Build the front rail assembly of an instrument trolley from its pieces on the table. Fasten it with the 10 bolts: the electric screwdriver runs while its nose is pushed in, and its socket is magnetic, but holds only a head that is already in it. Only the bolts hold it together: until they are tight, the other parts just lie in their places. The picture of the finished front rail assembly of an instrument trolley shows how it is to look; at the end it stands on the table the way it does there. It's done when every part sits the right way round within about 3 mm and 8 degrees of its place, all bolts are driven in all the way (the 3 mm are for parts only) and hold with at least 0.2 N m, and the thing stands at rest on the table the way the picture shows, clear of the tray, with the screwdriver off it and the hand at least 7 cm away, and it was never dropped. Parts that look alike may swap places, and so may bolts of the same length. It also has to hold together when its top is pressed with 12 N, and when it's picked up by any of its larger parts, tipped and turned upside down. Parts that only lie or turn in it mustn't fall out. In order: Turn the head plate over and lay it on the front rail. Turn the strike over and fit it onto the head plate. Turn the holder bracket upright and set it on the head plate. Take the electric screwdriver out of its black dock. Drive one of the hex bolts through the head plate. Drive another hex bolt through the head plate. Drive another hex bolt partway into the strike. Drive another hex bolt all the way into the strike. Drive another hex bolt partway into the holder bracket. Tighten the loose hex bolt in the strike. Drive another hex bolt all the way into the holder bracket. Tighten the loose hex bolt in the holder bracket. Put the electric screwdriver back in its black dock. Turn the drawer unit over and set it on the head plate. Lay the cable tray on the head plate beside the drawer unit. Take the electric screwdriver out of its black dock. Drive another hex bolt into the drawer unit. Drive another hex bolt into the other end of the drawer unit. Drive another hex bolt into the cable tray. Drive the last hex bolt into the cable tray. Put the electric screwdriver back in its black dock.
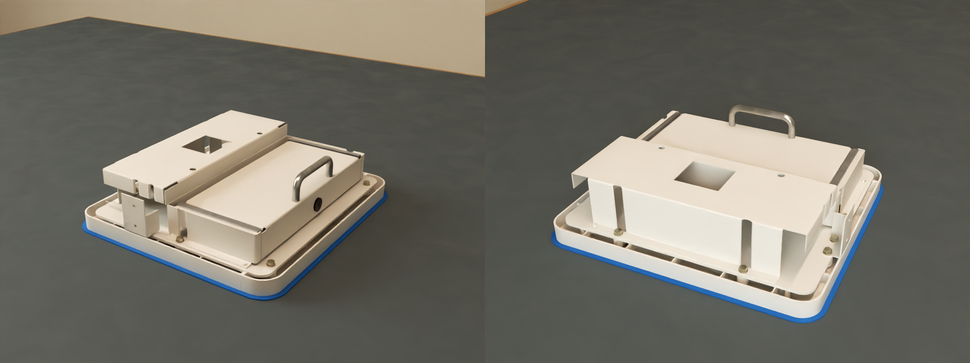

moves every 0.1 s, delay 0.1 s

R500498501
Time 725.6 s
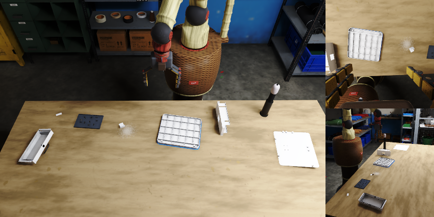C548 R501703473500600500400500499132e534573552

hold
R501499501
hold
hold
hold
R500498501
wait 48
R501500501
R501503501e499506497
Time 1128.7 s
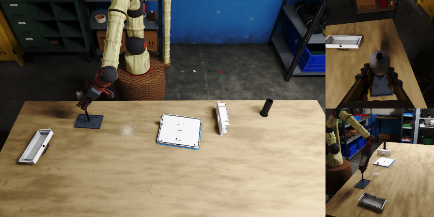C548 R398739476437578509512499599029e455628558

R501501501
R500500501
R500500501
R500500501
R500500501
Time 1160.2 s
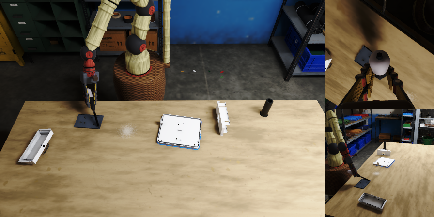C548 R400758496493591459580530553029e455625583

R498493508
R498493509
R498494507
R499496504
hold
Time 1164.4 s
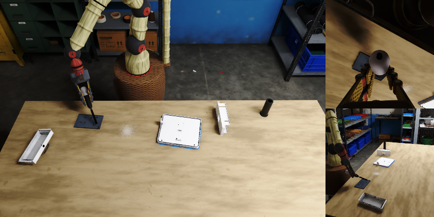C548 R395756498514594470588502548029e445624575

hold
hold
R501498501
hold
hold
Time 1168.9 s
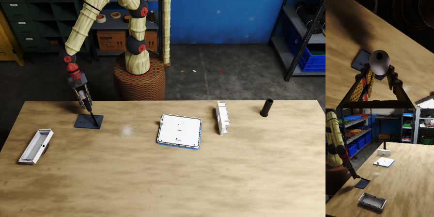C548 R394759493519594472584500554029e439626569

hold
R501497501
hold
hold
hold
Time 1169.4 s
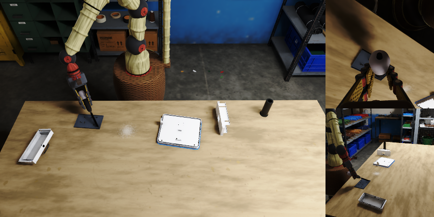C548 R394759493519594472584500554029e439626569

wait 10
R501498500
R501498499
R502498499
R503498499
R504498500500500500500
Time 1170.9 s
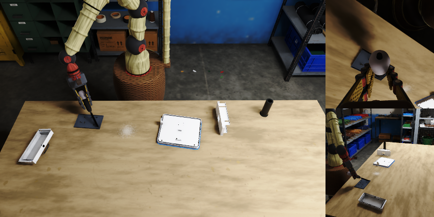C548 R394758493519594472584500555029e439626569

R504499501
hold
hold
R500498500
R499498499
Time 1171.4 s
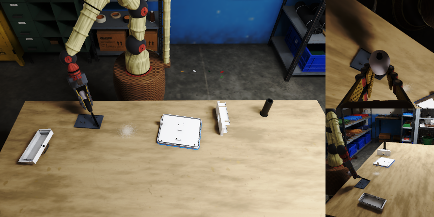C548 R395759493519594472584499555029e439626569

R498499498
R498499498
hold
R499498498
R500498499
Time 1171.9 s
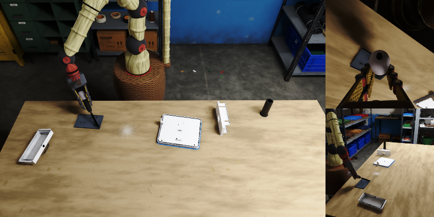C548 R394759492520594473583498556029e438626568

R501498500
R503499502
R503499502
R503498502
R503498502501500501500
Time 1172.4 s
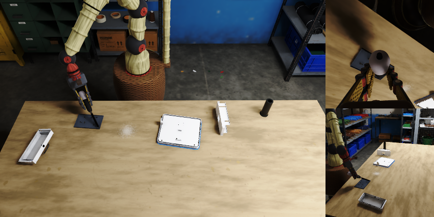C548 R395759493519594472584499555029e439626569

hold
R503499502
R502499502
hold
hold
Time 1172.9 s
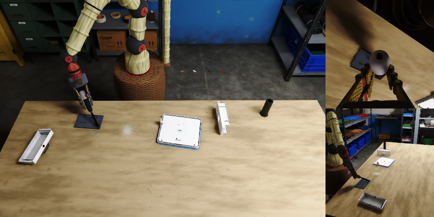C548 R395758493518594472584500554029e440626569

R501498502
R500497504
R499495506
R498494506
R497492506
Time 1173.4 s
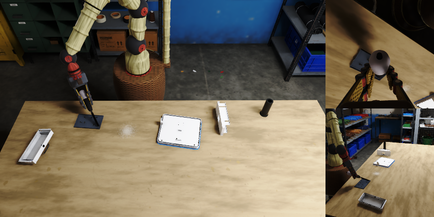C548 R395758494519594473584499555029e440625570

R497492507
R497493506
hold
hold
hold
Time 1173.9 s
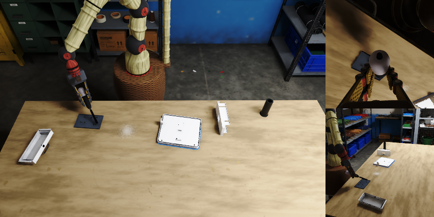C548 R393756497519594473584499555029e440625571

hold
R501497501
hold
hold
hold
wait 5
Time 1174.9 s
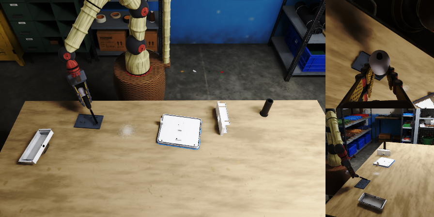C548 R393756497519594473584499555029e440625571

hold
hold
hold
hold
hold
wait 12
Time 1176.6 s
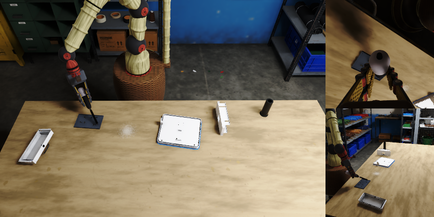C548 R393756497518594473584499555029e440625571

hold
R501496500499499500500
R501489497499495501500
R502483492499489502500
R505485483499480504500
R508490475498472505500
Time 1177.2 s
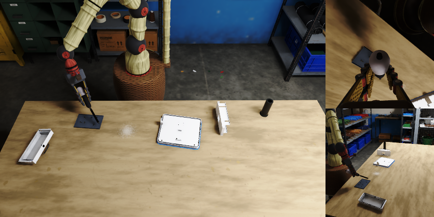C548 R394752494520595474577502564029e441624571

R510493469497467506500
R512493467496466505500
R516494466495466504500
R518494465494467504500
R521495464494467503500
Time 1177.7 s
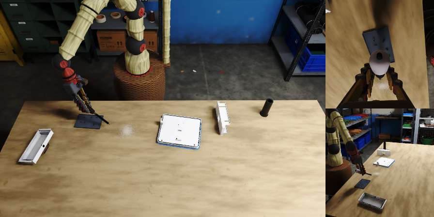C548 R401749476524595483525511596029e437627561

R525494463494466502500
R529494462494466502500
R533493462493467501500
R537493464493467500500
R539492466493467500500
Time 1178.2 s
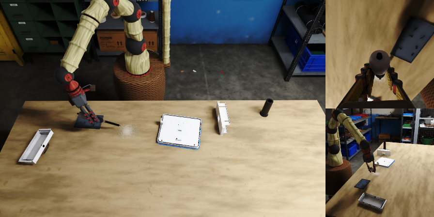C548 R416747456530595491463521591029e437631546

R542492468493467499500
R546492470492467498500
R549494473492467498500
R551493475492467497500
R552492478491467496500
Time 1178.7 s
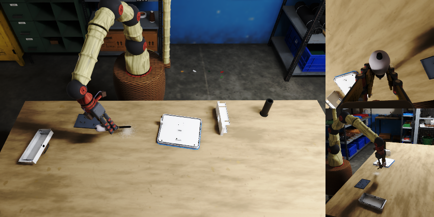C548 R440745440534594500418530549029e442636533

R552491481491468495500
R553490485491468495500
R553489488491468495500
R552489492490468494500
R551489495490468493500
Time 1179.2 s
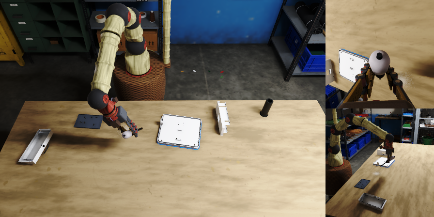C548 R469741431539592508409540488029e451640524

R550487498490468492500
R548486500490468492500
R547487503490469491500
R545487506490469490500
R541488509489469490500
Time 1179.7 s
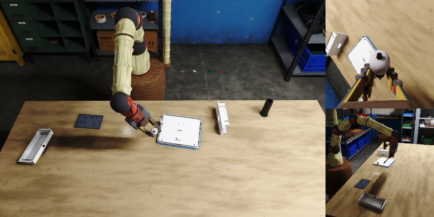C548 R495736432544588518440544433029e461643520

R537487510488469489500
R534487512488469489500
R531487513489469489500
R529488514488470488500
R526489514488471487500
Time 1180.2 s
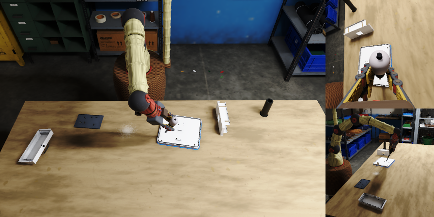C548 R514730437548584527496532405029e468644519

R522489515488471487500
R518491514488471487500
R514496512487472486500
R511503511489476487500
R506510507493486492500
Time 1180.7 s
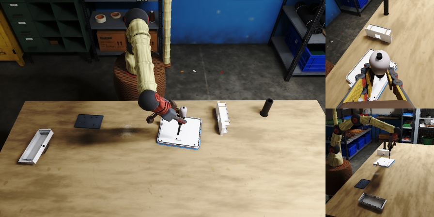C548 R525728444552578535551505414029e471644520

R501514503497494497500
R499509502
hold
hold
hold
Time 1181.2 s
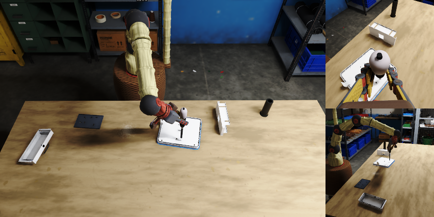C548 R526733445552577537558499419029e472646519

hold
hold
hold
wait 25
R498499501
R498502502
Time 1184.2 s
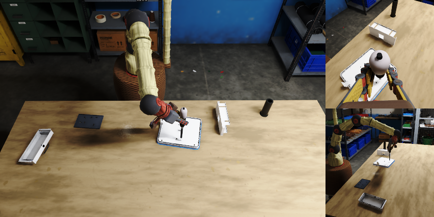C548 R526733445552577537558499419029e472646519

R498504502
R498504502
hold
R499499502
hold
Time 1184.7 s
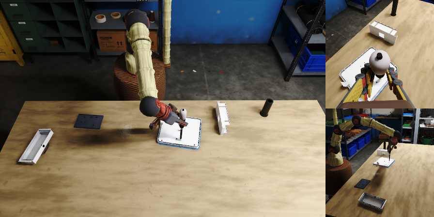C548 R526736446552577537558499419029e472647519

R499498501
hold
hold
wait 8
R498499501
R498500502
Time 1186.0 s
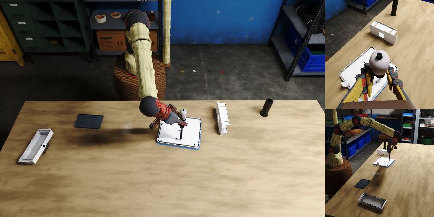C548 R526736446552577536558499419029e472647519

R499501502
R499500501
R499501501
R499501501
R499501502
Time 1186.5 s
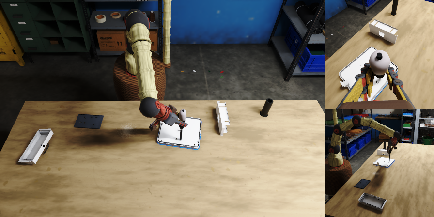C548 R525738446552577537558499419029e472647518

R499500501
R499497501
hold
hold
hold
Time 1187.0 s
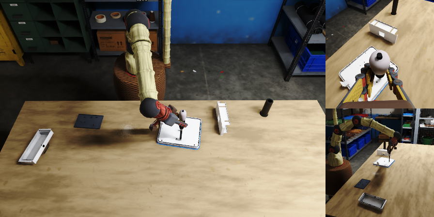C548 R525738446552577537558499419029e472648518

hold
hold
hold
R499498501
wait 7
R497498501
hold
R497499501
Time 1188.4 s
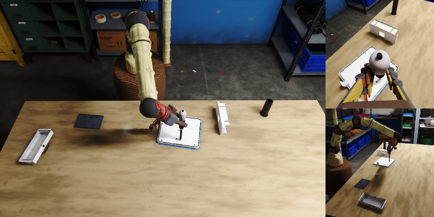C548 R525738446552577537558499419029e472648518

hold
R500499501
R502499501
hold
R499498500
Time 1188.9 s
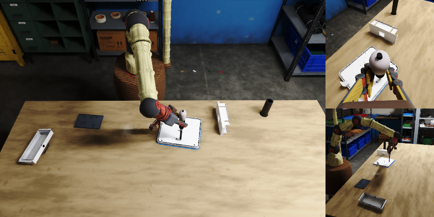C548 R525738446552577537558500419029e472648518

R498498502
R498498504
R499498505
hold
hold
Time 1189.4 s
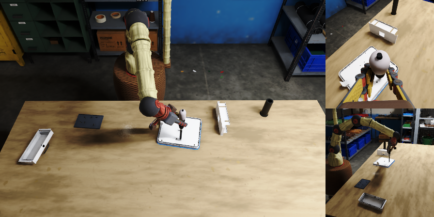C548 R525738446552577536558498419029e472647519

hold
hold
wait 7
R499500501
R499502500
hold
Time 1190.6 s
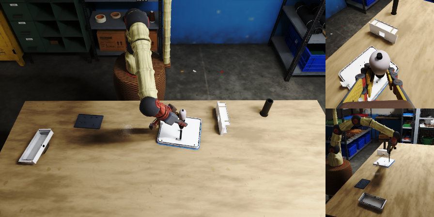C548 R525738446552577536558498419029e472647519

R499502500
R499502501
hold
R499503502
hold
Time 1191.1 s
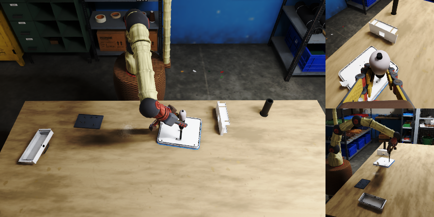C548 R525738446552577536558499419029e472648518

hold
hold
R500503501
hold
hold
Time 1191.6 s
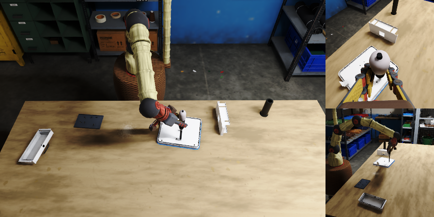C548 R525739446552577536558499419029e472648518

R499502502
R499503502
hold
hold
hold
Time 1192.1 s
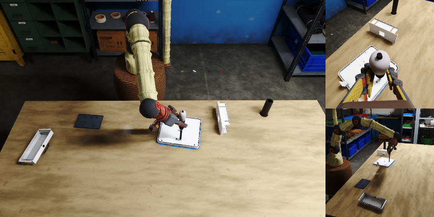C548 R525739446552577536558499419029e472648518

hold
hold
R499503502
hold
hold
